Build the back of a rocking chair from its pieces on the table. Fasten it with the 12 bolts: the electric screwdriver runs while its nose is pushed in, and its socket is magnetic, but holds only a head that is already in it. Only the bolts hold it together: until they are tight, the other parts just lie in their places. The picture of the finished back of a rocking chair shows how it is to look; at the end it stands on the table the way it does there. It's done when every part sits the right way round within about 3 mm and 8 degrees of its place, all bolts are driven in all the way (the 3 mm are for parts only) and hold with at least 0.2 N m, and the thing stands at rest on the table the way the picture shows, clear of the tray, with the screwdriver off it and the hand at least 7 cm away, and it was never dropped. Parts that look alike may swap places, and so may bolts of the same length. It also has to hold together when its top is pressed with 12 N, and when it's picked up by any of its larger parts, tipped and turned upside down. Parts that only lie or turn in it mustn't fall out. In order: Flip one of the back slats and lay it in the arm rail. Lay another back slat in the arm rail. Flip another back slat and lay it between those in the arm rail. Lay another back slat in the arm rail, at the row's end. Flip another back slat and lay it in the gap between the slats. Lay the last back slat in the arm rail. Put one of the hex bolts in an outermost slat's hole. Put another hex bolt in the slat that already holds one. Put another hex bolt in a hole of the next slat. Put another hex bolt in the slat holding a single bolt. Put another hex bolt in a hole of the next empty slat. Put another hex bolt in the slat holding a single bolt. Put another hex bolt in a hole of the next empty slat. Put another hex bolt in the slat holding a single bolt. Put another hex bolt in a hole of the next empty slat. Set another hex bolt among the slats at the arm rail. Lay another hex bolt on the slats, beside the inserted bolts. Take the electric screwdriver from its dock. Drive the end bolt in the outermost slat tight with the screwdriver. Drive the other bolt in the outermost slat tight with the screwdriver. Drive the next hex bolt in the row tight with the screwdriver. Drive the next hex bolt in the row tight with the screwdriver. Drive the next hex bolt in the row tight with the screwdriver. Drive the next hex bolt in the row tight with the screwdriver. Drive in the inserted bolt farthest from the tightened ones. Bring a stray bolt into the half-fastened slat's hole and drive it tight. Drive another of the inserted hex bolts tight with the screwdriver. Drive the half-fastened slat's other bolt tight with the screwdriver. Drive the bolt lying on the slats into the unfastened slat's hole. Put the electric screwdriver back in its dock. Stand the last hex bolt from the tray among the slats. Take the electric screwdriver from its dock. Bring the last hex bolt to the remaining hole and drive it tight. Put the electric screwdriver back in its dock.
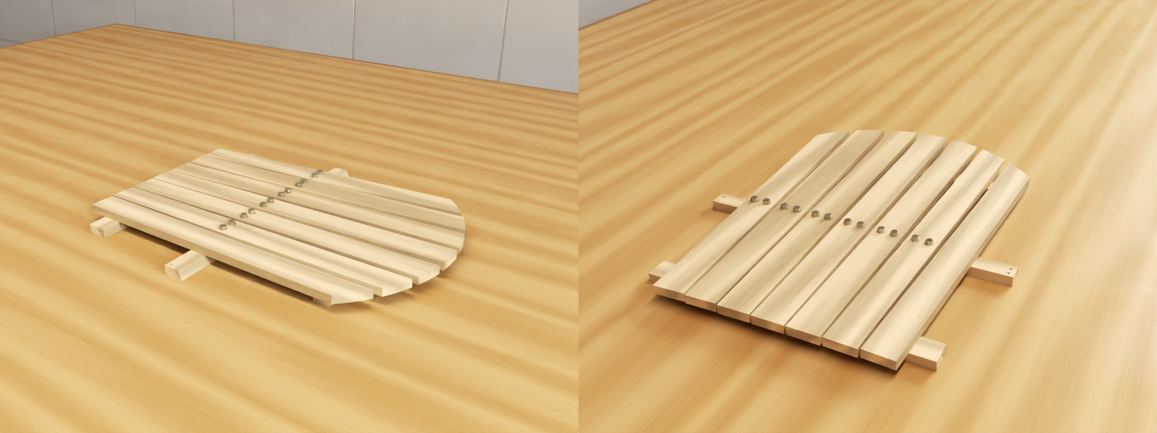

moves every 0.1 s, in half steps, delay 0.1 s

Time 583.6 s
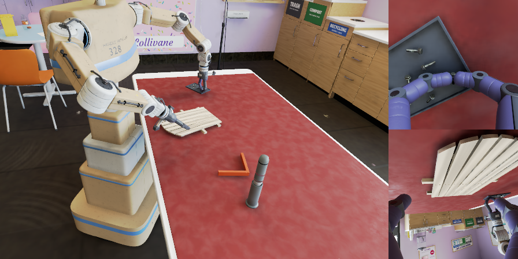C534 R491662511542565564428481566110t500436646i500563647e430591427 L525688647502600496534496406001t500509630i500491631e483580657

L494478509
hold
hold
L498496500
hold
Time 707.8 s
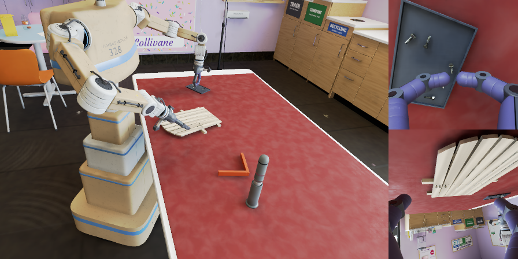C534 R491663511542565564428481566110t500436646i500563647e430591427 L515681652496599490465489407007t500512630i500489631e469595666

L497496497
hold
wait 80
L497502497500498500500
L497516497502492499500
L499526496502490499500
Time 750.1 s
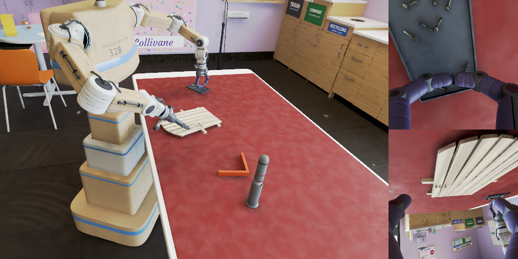C534 R491662511542565564428481566110t500436646i500563647e430591426 L527684657511599511577485562001t500509630i500491631e475586665

L498494483493488496500
L496492474489482495500
L492492465485476492500
L493492461484472492500
L492494459482470491500
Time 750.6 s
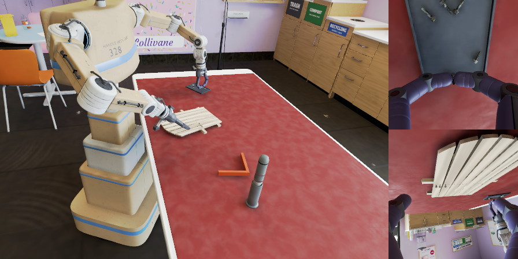C534 R491662511542565564428481566110t500436646i500563647e430591426 L526683650515599504565487575001t500509630i500491631e473586667

L494492457481470493500
L494492459481470493500
L494494459481470495500
L494494459479470495500
L494492457479470495500
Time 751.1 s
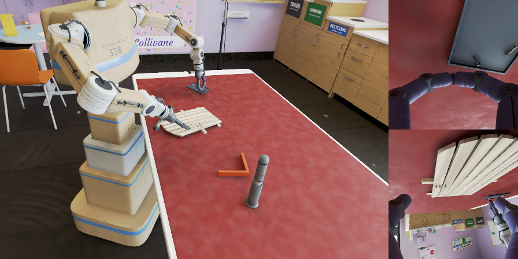C534 R491662511542565564428481566110t500436646i500563647e430591427 L525682639522597492541498591001t500509630i500491631e469587670

L494490457478470497500
L494490459478472498500
L494492459478472498500
L494494459478472498500
L494494459478472498500
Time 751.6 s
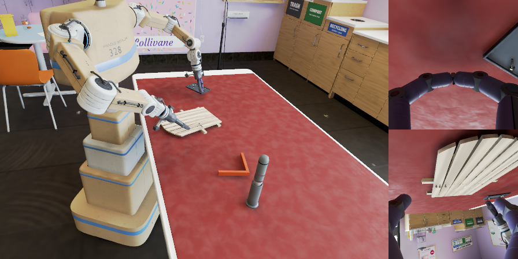C534 R491662511542565564428481566110t500436646i500563647e430591427 L525680629527594481517515597001t500509630i500491631e466589672

L494492457477472500500
L494492459475472500500
L494494457475472500500
L494494457475474502500
L494494457474474504500
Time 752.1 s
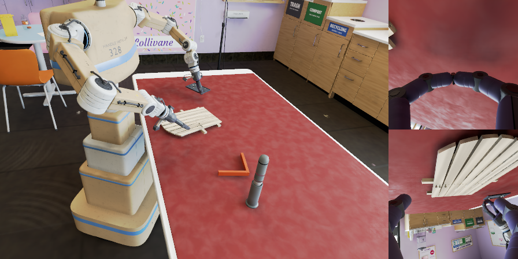C534 R491662511542565564428481566110t500436646i500563647e430591427 L524679617534588469489537592001t500509630i500491631e464591673

L494494457474474504500
L493494455474474504500e501510494
L494492457476474504500
L494492457474474506500
L494494457473476508500
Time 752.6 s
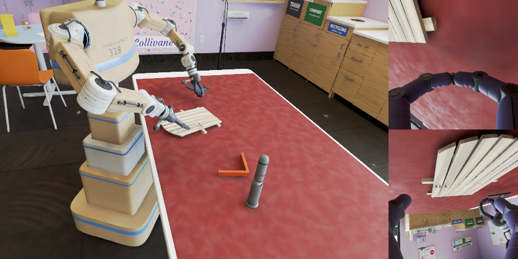C534 R491662511542565564428481566110t500436646i500563647e430591427 L523678606540582458467555576001t500509630i500491631e463593672

L494494457473478508500
L494494459473478508500
L492494459473478508500
L492494459473478510500
L494494459471478509500
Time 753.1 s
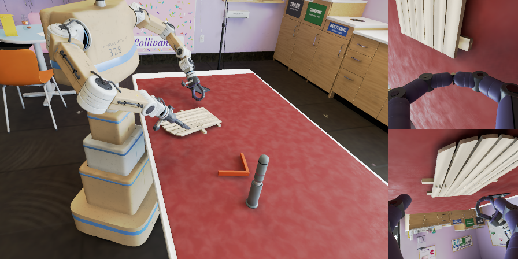C534 R491662511542565564428481566110t500436646i500563647e430591427 L522678595543574449449567554001t500509630i500491631e462598671

L494494457471478509500
L494494457472480512500
L494494457472482512500
L496494458472482512500
L495494455472482512500
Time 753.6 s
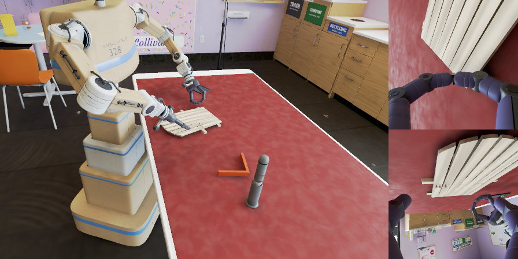C534 R491662511542565564428481566110t500436646i500563647e430591427 L521677583547563438433571522001t500509630i500491631e460605668

L494496457472482513500
L494494457470482513500
L494494457470484513500
L496494460471486515500
L496492458471486515500
